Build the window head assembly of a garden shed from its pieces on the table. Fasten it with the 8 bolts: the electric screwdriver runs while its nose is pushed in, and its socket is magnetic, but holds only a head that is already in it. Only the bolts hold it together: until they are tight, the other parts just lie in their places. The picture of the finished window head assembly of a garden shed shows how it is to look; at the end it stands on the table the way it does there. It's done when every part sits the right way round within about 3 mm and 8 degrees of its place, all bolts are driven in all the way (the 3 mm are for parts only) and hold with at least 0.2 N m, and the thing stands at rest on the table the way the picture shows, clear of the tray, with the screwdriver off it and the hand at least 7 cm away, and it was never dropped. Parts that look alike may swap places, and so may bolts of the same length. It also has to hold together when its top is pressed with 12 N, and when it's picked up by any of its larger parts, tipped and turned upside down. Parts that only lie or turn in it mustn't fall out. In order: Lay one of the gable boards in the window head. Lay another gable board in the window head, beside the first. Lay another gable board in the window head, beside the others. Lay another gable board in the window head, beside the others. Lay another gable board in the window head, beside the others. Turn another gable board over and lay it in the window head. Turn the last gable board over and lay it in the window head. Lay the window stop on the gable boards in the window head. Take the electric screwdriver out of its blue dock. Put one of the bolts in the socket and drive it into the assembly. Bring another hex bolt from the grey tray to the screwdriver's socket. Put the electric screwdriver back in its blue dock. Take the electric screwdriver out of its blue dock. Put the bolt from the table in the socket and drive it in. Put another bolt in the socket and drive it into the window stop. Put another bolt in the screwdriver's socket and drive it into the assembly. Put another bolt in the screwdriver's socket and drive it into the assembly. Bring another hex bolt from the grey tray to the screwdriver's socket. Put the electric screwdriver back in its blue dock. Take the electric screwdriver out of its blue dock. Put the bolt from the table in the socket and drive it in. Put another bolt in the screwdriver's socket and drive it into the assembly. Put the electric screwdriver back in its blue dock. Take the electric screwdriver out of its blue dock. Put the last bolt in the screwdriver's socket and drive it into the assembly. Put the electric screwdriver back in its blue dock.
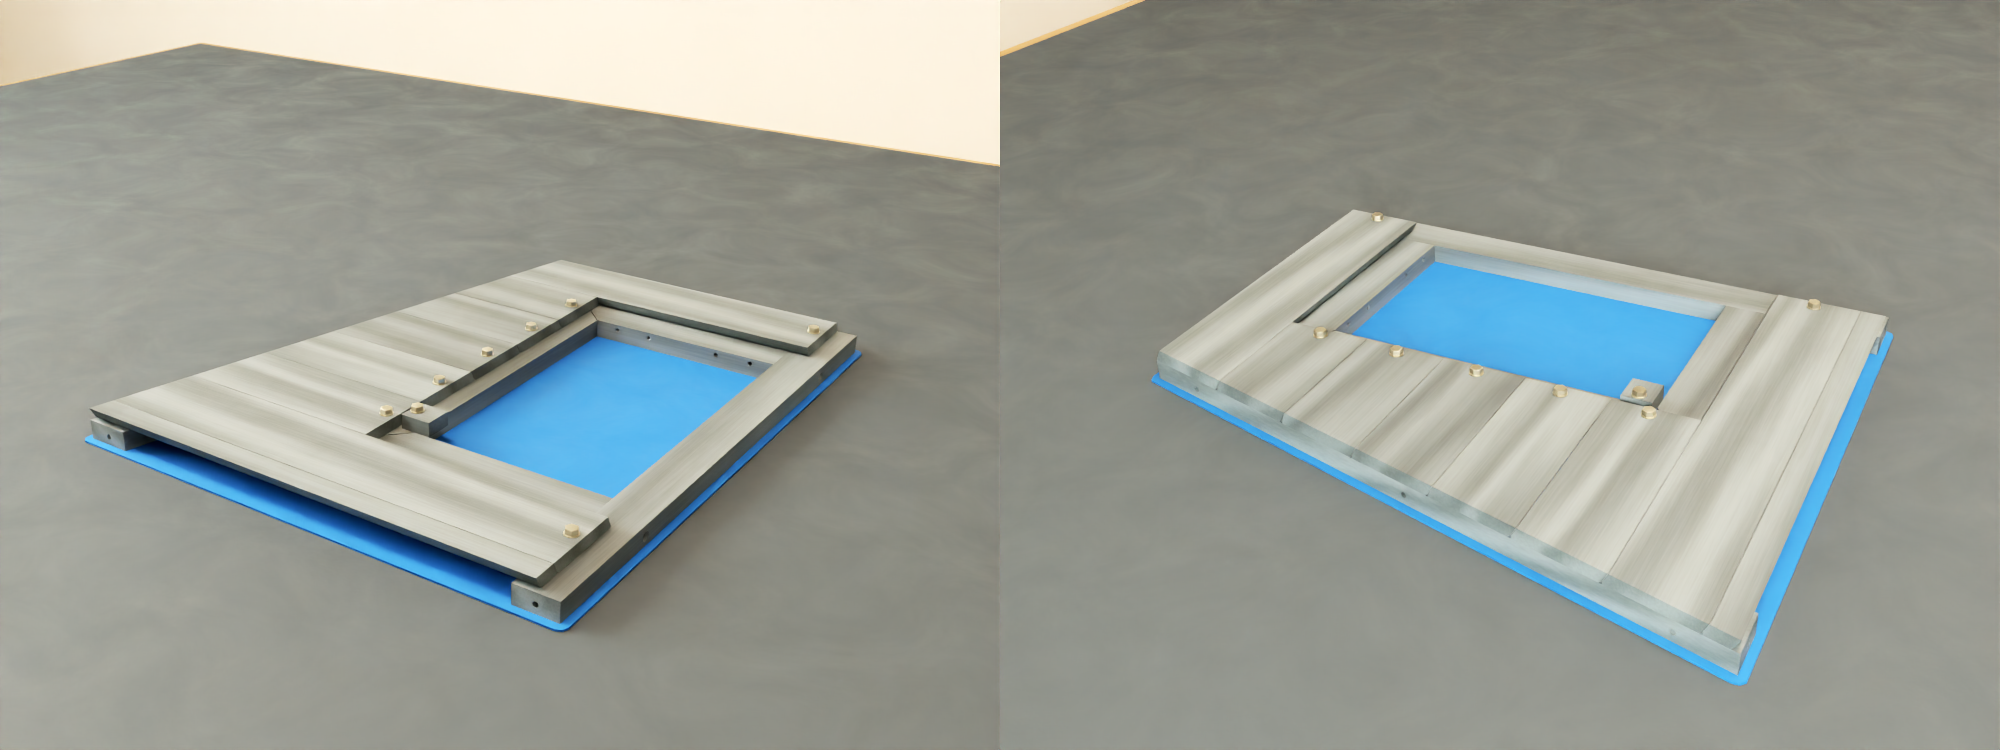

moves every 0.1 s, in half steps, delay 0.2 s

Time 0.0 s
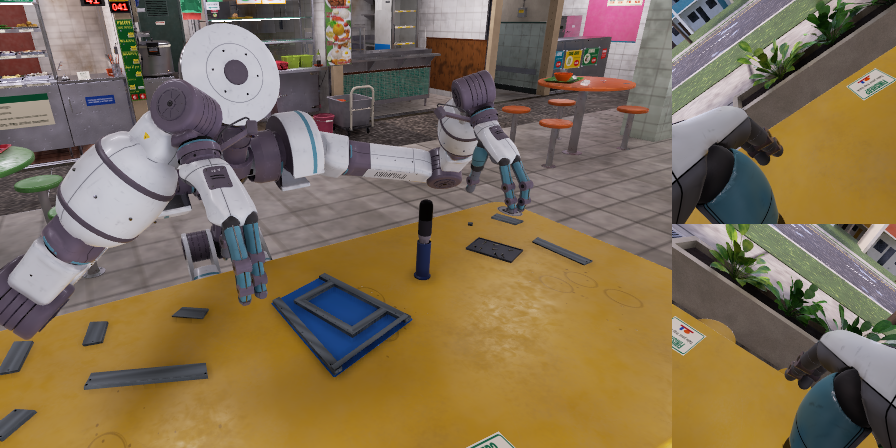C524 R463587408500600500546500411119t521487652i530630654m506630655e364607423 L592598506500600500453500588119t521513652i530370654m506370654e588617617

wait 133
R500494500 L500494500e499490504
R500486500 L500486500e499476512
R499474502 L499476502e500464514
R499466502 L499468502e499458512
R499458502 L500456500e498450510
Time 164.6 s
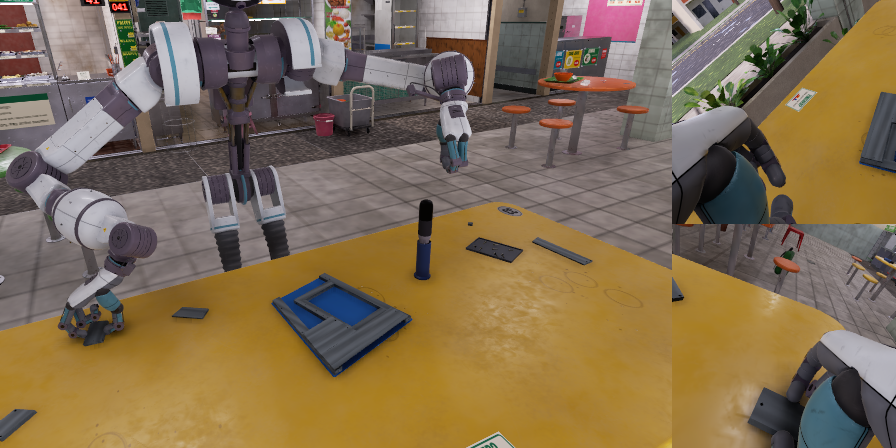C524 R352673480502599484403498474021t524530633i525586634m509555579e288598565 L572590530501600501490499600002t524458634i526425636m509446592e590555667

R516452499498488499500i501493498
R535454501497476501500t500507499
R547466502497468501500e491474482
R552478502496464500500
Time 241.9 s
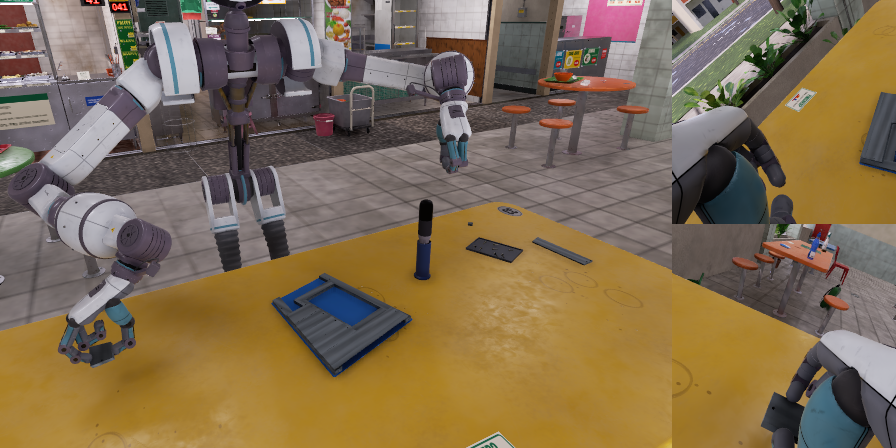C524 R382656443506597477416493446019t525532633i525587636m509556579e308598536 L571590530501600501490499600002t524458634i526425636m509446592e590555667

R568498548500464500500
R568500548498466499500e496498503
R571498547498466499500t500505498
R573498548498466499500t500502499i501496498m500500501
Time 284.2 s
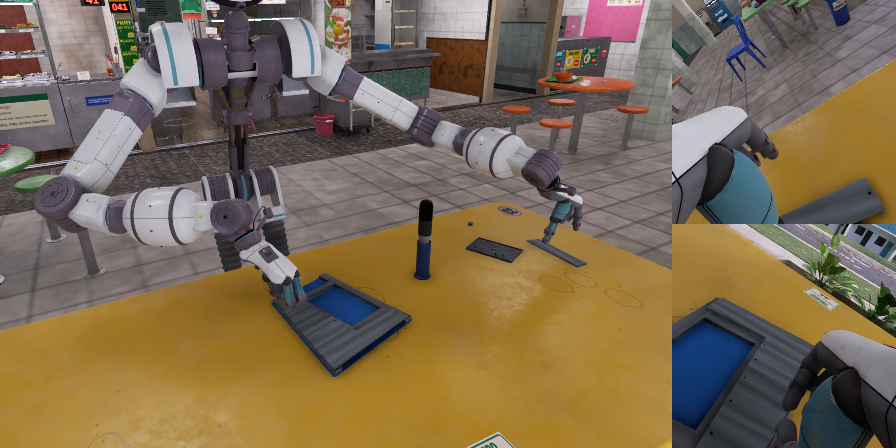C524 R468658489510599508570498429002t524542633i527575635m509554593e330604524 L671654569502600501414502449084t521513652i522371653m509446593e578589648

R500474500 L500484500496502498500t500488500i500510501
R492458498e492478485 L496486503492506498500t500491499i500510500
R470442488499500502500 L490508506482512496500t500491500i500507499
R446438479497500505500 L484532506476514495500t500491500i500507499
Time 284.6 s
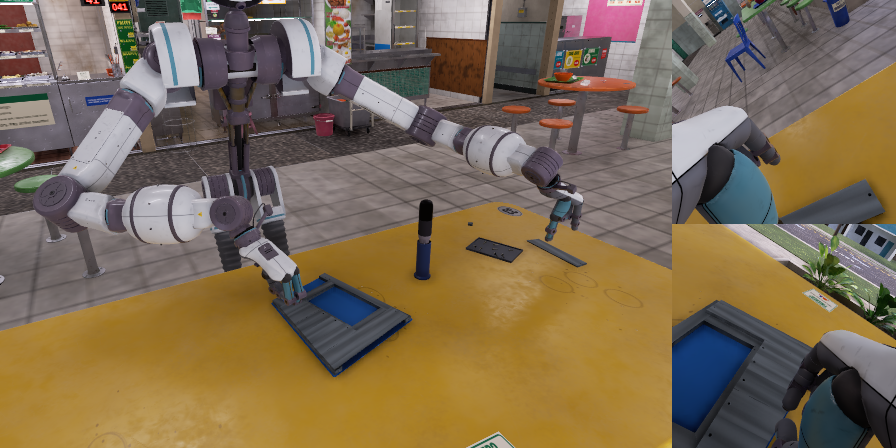C524 R468653488510599507570498429002t524542633i527575635m509554593e329602522 L671652569503600499413502451061t522497653i521384655m509446593e579589651

R426446474497500505500 L488536506482510496500t500491496i500508500
R415458469497500505500 L495530502490506498500t501490489i500510496e495504524
R409472464497500505500 L498522499t502490484i501511490
R410476462498500504500 L498512499t502493486i502510485
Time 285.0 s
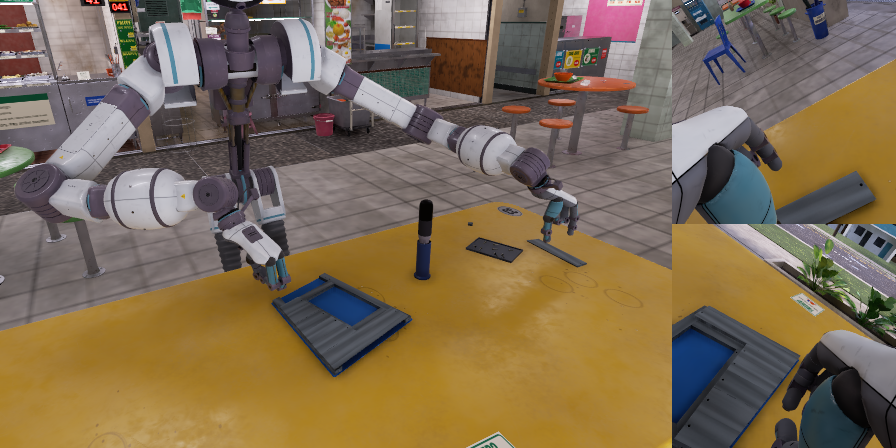C524 R455642484507600505570499429002t524542633i527575635m509554593e317591521 L669658570505599487410499457047t522487651i521393655m509446593e577591661

R408480465498498504500 L498506499t502495490i503509485
R409478468498498504500e432430519 L500502500t500496495i501503492
R410478466498500504500 Li501502497
R411480463497500505500 Lt500495498i500501502m500500499
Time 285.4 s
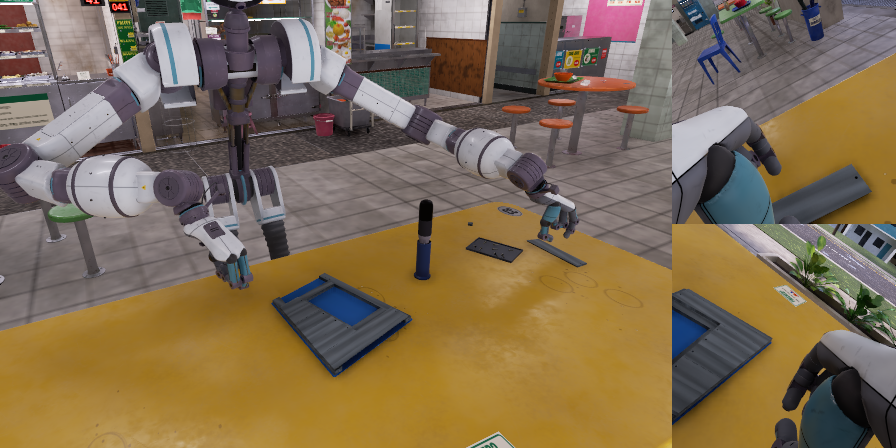C524 R433636475504600503571499430002t524542633i527575635m509554593e301577525 L669660569505599486409499458029t525476634i524408637m509446593e577591661

R420482464 Lt501492498i501506501m500500496
R434484471498500504500 Lt501489497i501510499
R452486480 Lt501491498i501510497m500500496
R467488485 Lt500496499i501507494m500500496
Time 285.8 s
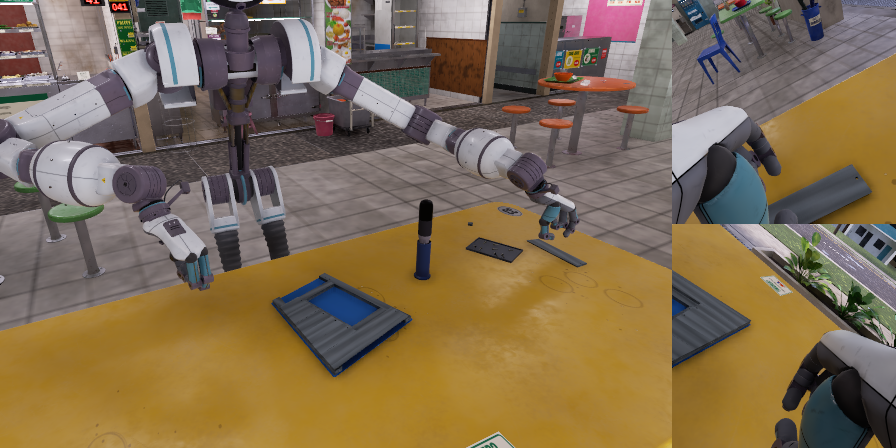C524 R415632468501600501571500430002t524542633i527575635m509554593e291565530 L669660569505599486409499458018t525468632i525413638m509446590e577591661

R482492491 Lt499509503i499493499m500500504
R489494495499500502500 Lt499511502i499490500
hold
Lt500504500
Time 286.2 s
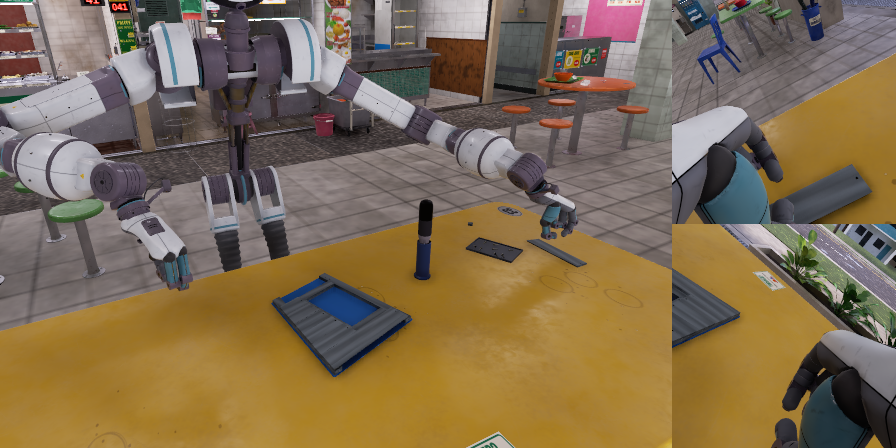C524 R411630466501600501571500429002t524542633i527575635m509554593e288561532 L669660569505599486409499458017t524468632i525415634m509446590e577591661

hold
hold
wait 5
L500508500
L500518500
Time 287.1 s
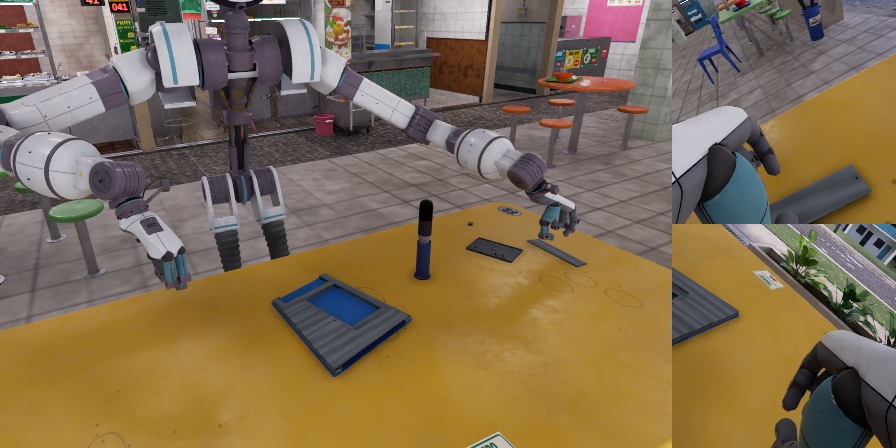C524 R410630466500600500571500430002t524542633i527575635m509554593e288561532 L669660569505599486409499458027t524475633i525409635m509446593e577591661

L500534500
L498544499
L500544500
L502536501
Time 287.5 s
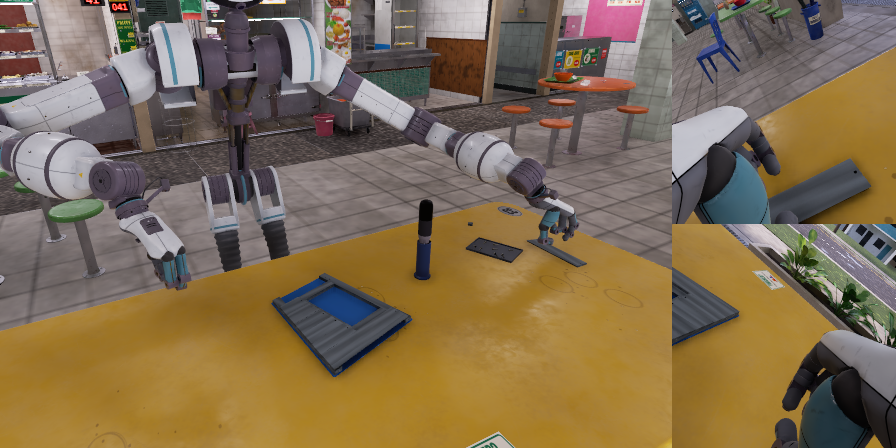C524 R410630466500600500571500430002t524542633i527575635m509554593e288561532 L669667569505599486409498458027t524475633i525409635m509446593e575594660

L500524500
L498514499
hold
L501502503
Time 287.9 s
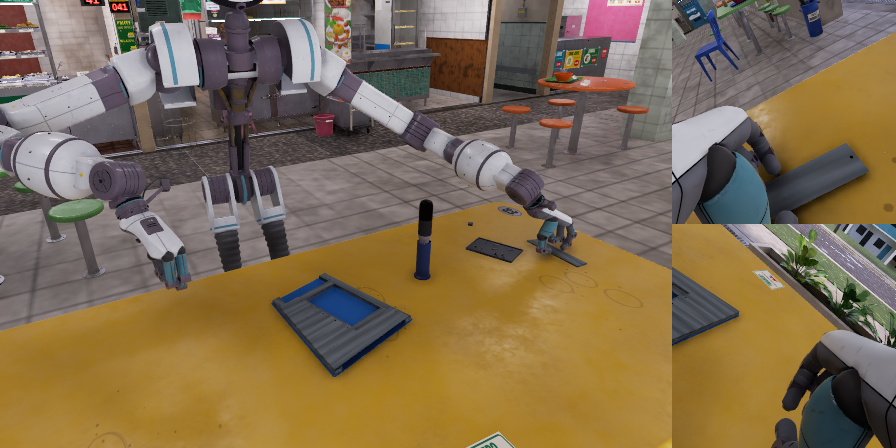C524 R410630466500600500571500430002t524542633i527575635m509554593e288561532 L669672569505599486409499458027t524475633i525409635m509446593e574596658

hold
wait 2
L500502500
L500508500
L502512501
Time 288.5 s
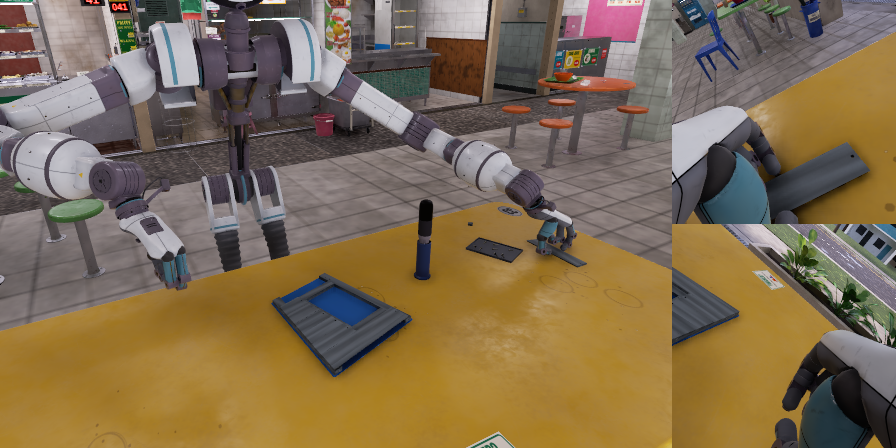C524 R410630466500600500571500430002t524542633i527575635m509554593e288561532 L669673570505599486409499458027t524475633i525409635m509446593e574596658

L502512501
L500512500
Lt500500501i500499502
L500510500i499499502
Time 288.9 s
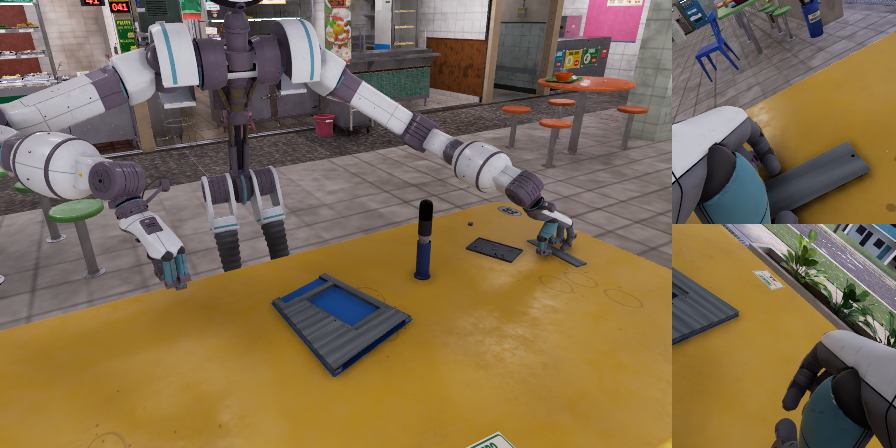C524 R410630466500600500571500430002t524542633i527575635m509554593e288561532 L669673570506599486409499458027t524475633i525409634m509446593e574597657

L500508500
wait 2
L498508499t500497500i500502501
Lt500498500i500501500
Lt500495499i500504499m500500497
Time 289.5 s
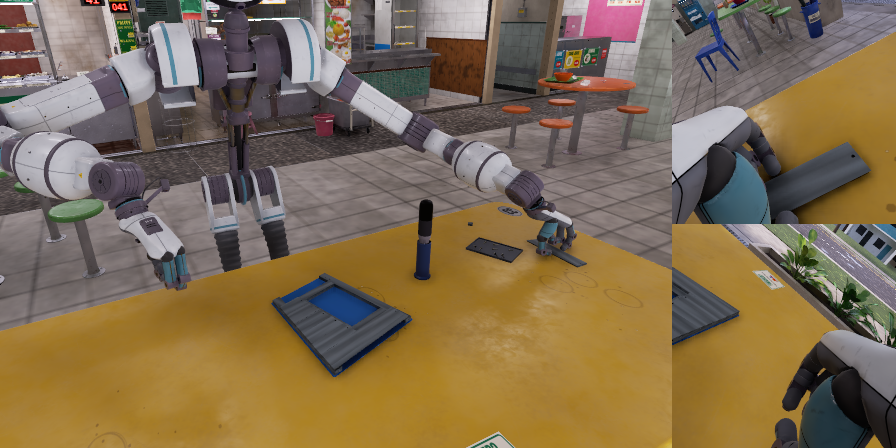C524 R410630466500600500571500430002t524542633i527575635m509554593e288561532 L669673570506599486409499458025t524474633i525410635m509446593e574597658

Lt500493498i501507498m500501496
L498506499
Lm500500496
Lt500496500m500500496
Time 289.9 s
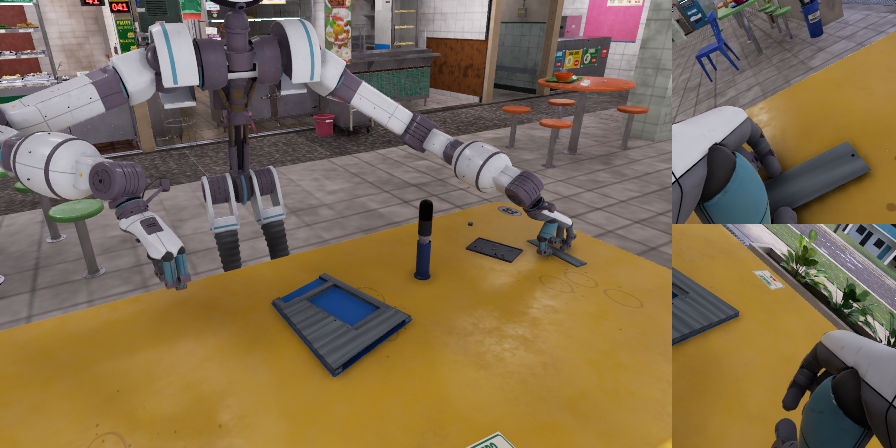C524 R410630466500600500571500430002t524542633i527575635m509554593e288561532 L669673570505599486409499458020t524470632i525413634m509447589e574597658

L500506500t500499501i500502501m500500496
L500508500m500500497
Lm500499498
Li500501500
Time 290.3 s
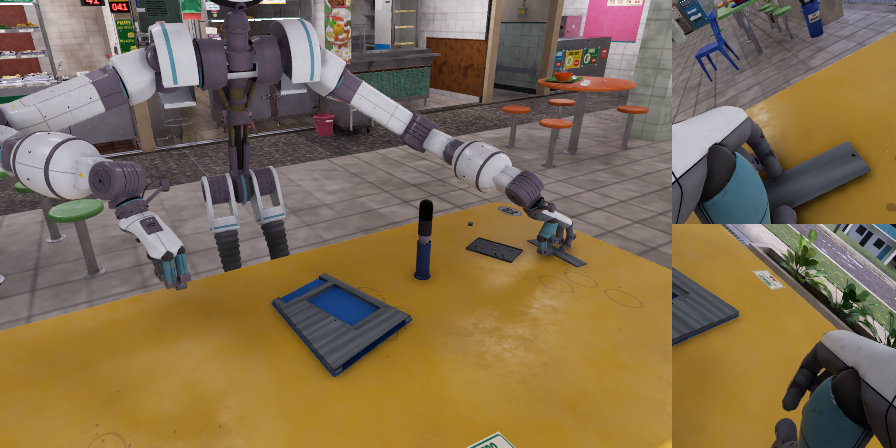C524 R410630466500600500571500430002t524542633i527575635m509554593e288561532 L669673570505599486409499458020t524470633i525413634m509446584e574597657

Lm500499501
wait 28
Lt501499500
hold
hold
hold
hold
hold
hold
L500502500
L499494497t500499500
L499476497t500497500i500504500
L494456493
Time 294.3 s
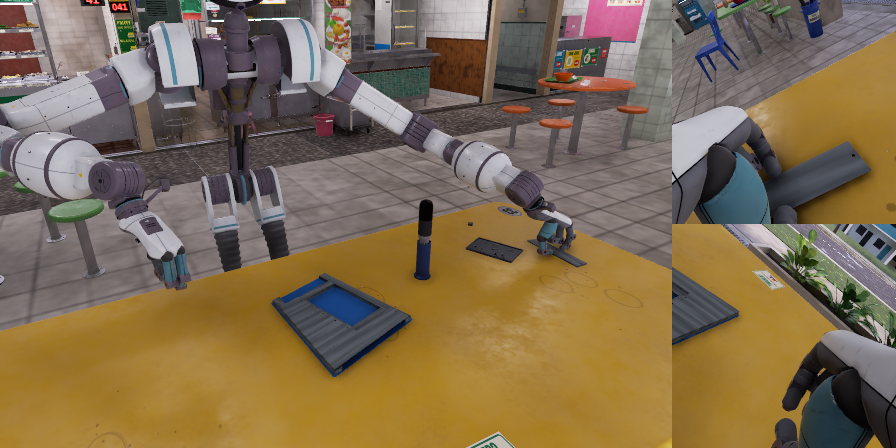C524 R410630466500600500571500430002t524542633i527575635m509554593e288561532 L669673570505599486409499458020t525470633i525413635m509445585e574596658

L481440471500502500500
L462436445498506499500t500495499i501505499m500500499
L451438430498508499500i501505498m500500498
L444446427500510500500t500494498i501506498m500500497e503496479
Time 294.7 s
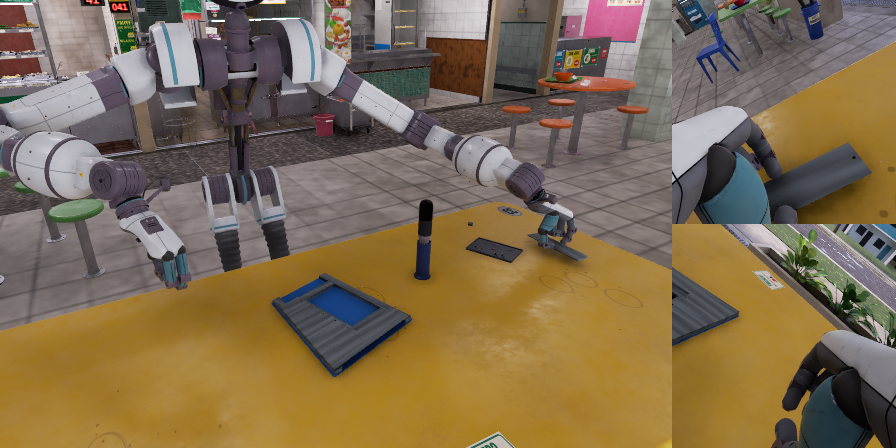C524 R410630466500600500571500430002t524542633i527575635m509554593e288561532 L666663565505599485409499459020t525470633i525414635m509445585e575594658

L440450425500512500500t500493498m500500497
L437454426498514499500t500492498i501507498m500500497
L435458427496516498500
L432460428499516497500t500492497m500499498e499502478
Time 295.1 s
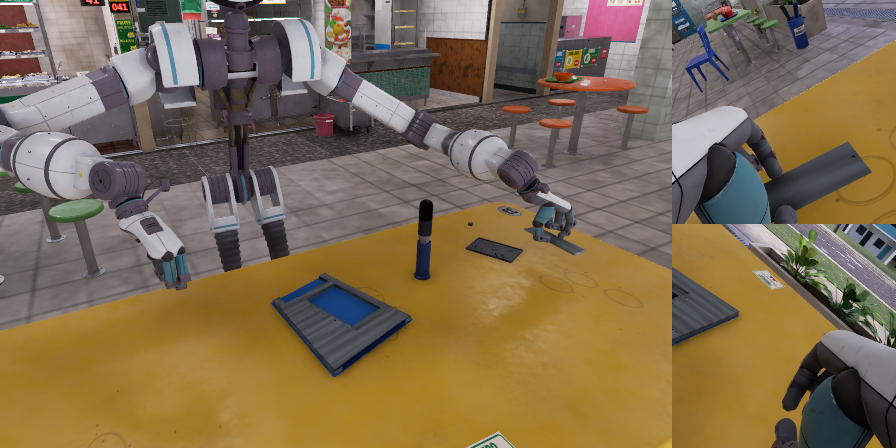C524 R410630466500600500571500430002t524542633i527575635m509554593e288561532 L652650547506598483405500468019t525470634i525415635m509445581e575594653

L427462430499518497500
L424464436497520496500
L423470437497520496500m500500499
L422474436497522496500e495506478
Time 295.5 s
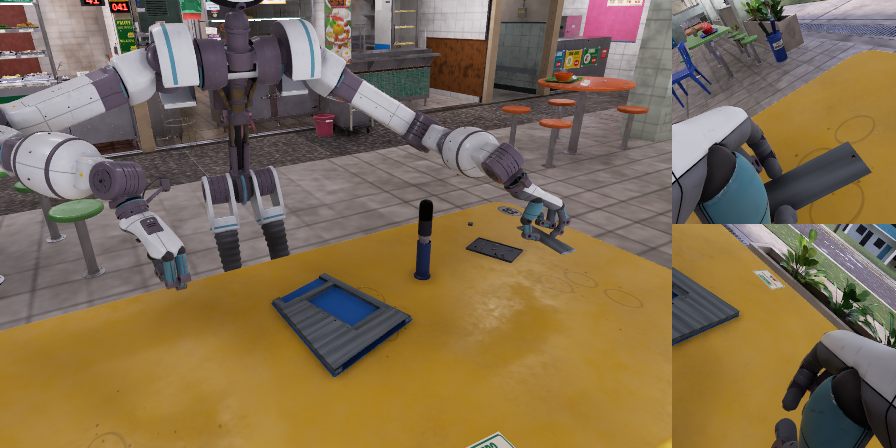C524 R410630466500600500571500430002t524542633i527575635m509554593e288561532 L638642534506598482402502479019t525469634i525415635m509444579e575596649

L419476437497524496500
L418478444497524496500
L416482447497524496500
L414482448498526495500e494506484
